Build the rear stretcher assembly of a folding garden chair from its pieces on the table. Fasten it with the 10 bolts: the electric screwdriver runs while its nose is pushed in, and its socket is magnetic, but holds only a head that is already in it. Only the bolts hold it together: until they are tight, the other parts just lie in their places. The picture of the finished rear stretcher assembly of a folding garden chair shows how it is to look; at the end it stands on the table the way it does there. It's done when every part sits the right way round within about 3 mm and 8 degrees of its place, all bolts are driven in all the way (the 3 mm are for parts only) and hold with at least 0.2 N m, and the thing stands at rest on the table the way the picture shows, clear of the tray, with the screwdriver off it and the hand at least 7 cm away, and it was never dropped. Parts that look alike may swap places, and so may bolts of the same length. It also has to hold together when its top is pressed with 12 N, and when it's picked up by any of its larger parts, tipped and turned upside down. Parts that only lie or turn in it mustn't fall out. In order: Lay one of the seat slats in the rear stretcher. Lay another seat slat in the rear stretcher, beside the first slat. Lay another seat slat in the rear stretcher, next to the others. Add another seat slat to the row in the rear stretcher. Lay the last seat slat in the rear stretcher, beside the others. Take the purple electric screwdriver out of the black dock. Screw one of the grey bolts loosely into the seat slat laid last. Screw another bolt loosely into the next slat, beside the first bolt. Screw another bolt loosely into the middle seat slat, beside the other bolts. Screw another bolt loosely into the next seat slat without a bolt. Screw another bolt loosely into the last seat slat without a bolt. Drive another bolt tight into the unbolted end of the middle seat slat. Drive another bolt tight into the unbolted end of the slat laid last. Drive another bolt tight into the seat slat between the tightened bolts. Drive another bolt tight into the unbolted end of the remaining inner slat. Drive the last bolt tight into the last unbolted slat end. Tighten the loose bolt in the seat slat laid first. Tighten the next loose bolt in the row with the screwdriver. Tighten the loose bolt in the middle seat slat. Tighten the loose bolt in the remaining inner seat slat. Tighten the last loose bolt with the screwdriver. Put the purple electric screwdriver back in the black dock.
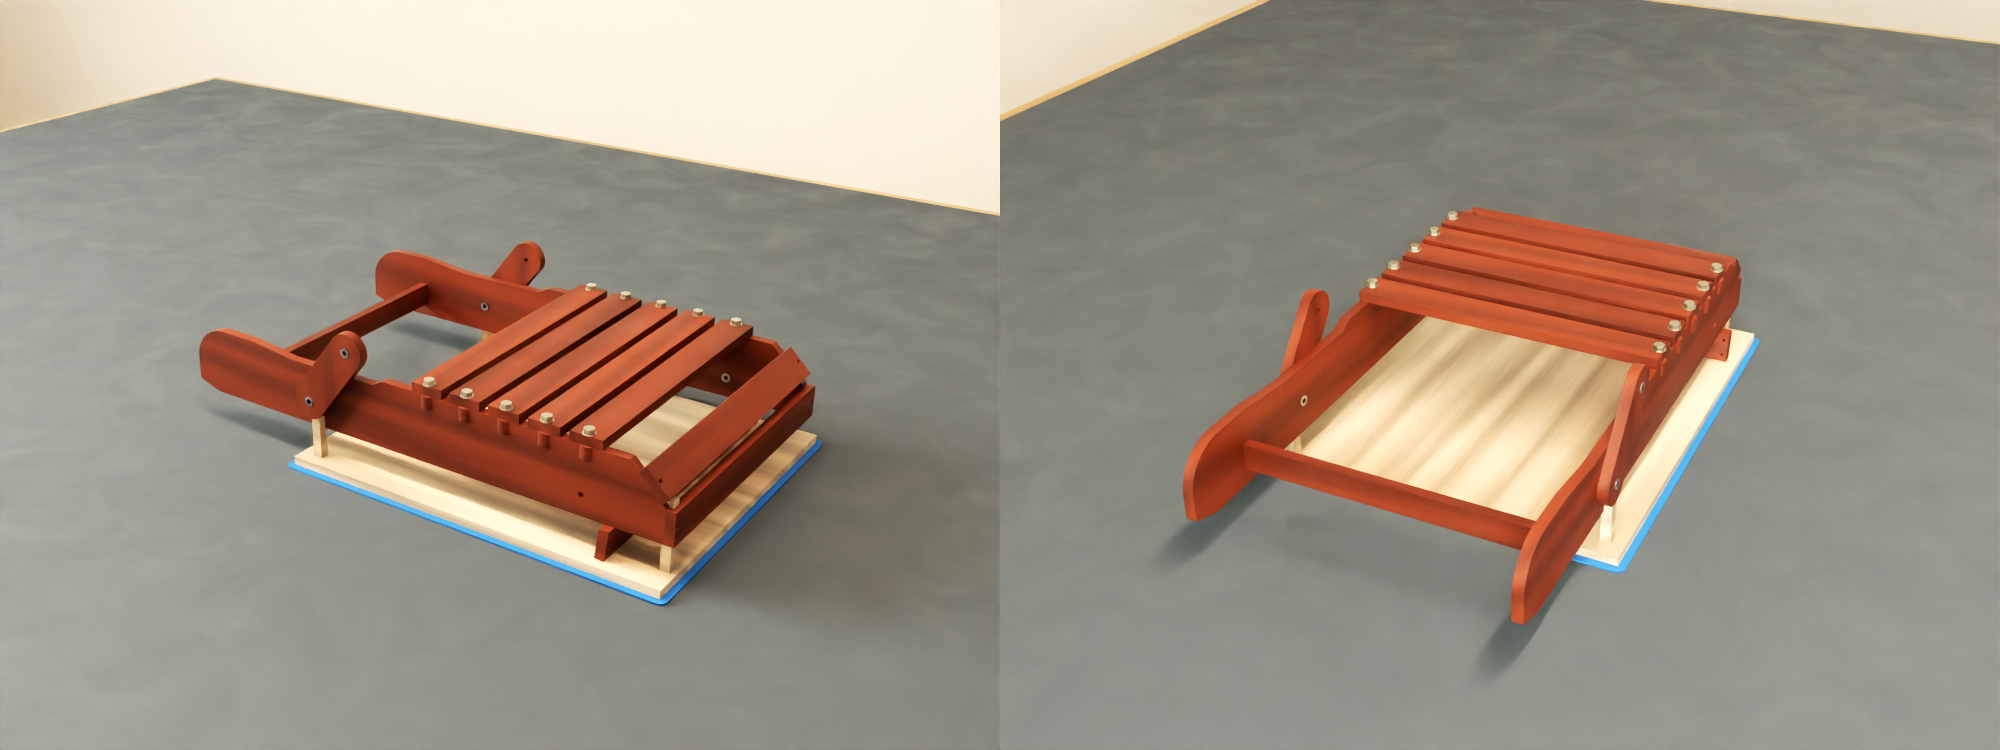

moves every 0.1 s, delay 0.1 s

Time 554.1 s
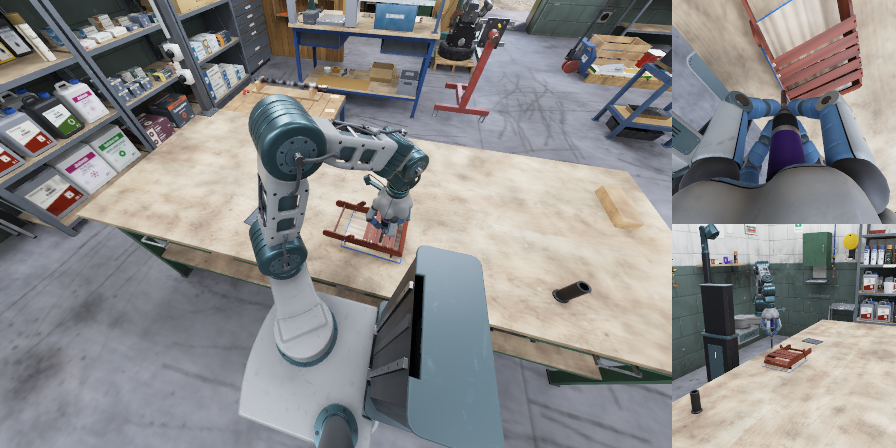C553 R538647353499600503600501500020t500480656i520500656m500520656r480500655e480550324 E425554

Rt501520489i459503468m504462472r537503471
Rt501520489i459503468m504462472r537503471
Rt501520489i459503469m504462472r537503472
Rt501520489i459503469m504462472r537503472
Rt501520489i459503469m504462472r537503472
Rt501520489i459503468m504462472r537503471
Rt501520489i459503468m504462472r537503471
Rt501520489i459503468m504462472r537503471
Rt501520489i459503469m504462472r537503472
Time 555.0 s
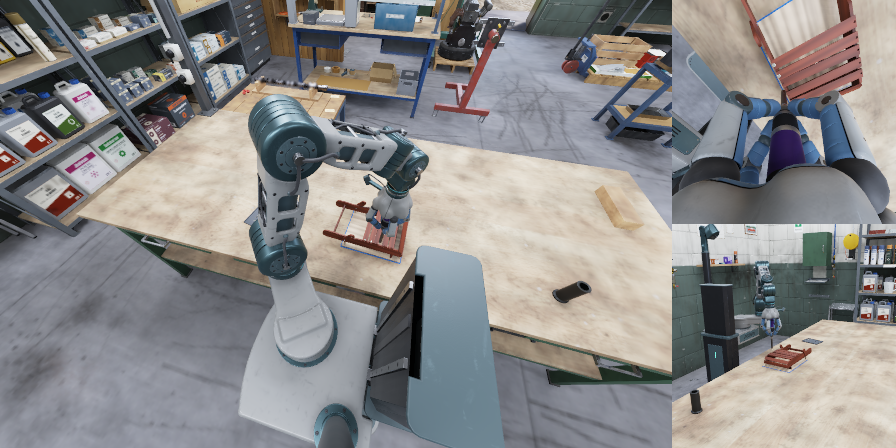C553 R538647353499600503600501500020t500480656i520500656m500520656r480500655e480550324 E425554

Rt501520489i459503469m504462472r537503472
Rt501520489i459503468m504462472r537503471
Rt501520489i459503468m504462472r537503471
Rt501520489i459503468m504462472r537503471
Rt501520489i459503469m504462472r537503472
Rt501520489i459503469m504462472r537503472
Rt501520489i459503468m504462472r537503471
Rt501520489i459503468m504462472r537503471
Rt501520489i459503468m504462472r537503471
Rt501520489i459503469m504462472r537503472
Rt501520489i459503469m504462472r537503472
Rt501520489i459503468m504462472r537503471
Rt501520489i459503468m504462472r537503471
Rt501520489i459503468m504462472r537503471
Rt501520489i459503468m504462472r537503471
Rt501520489i459503468m504462472r537503471
Rt501520489i459503468m504462472r537503471
Rt501520489i459503468m504462472r537503471
Rt501520489i459503468m504462472r537503471
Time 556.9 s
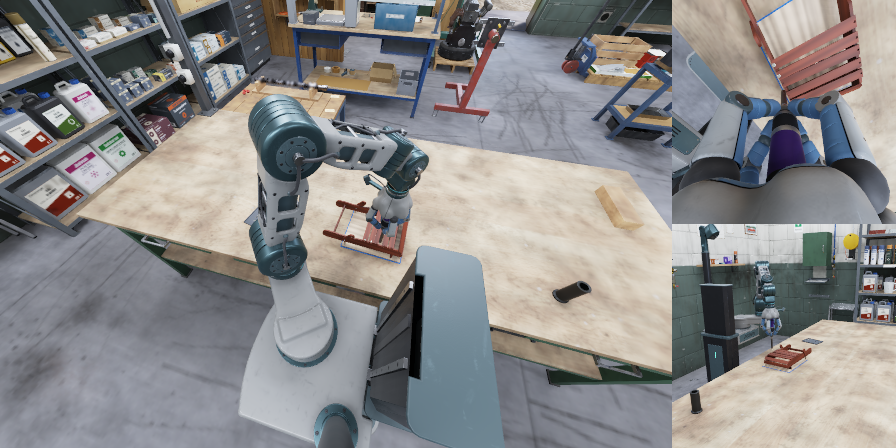C553 R538647353499600503600501500020t500480656i520500656m500520656r480500655e480550324 E425554

Rt501520489i459503468m504462472r537503471
Rt501520489i459503468m504462472r537503471
Rt501520489i459503468m504462472r537503471
Rt501520489i459503468m504462472r537503471
Rt501520489i459503468m504462472r537503471
Rt501520489i459503468m504462472r537503471
Rt501520489i459503468m504462472r537503471
Rt501520489i459503468m504462472r537503471
